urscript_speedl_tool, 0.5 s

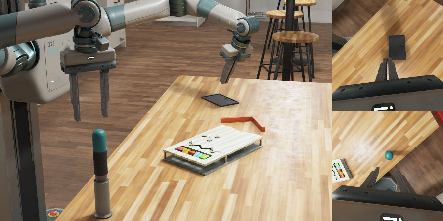R -196 457 1334, 0 100 0, -91 0 -41, 62. L 229 600 2161, -28 90 33, 80 3 60, 6. Base. Camera 720, 0 32 95, 100 1 0

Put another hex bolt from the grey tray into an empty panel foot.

speedl(in_tool([0.001, 0.000, 0.001, 0.00, 0.00, 0.00]), a=5) # right
rq_move(132) # right
speedl(in_tool([-0.149, -0.163, -0.060, -0.02, -0.64, 0.23]), a=5) # left
rq_move(255) # left
set_base([0.000, 0.000, 0.000])
